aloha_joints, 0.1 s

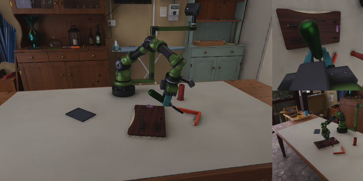R joints -37 55 -38 55 -14 120 63, 463 171 130, -31 -10 -95, -95 15 29, 32. Camera 1257 -93 507, -92 14 -36, 15 99 0
[-0.638, 0.962, -0.657, 0.953, -0.239, 2.094, 1.103, 0.34]

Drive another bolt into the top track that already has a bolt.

[-0.723, 0.874, -0.696, 1.156, -0.061, 1.905, 1.283, 0.24]
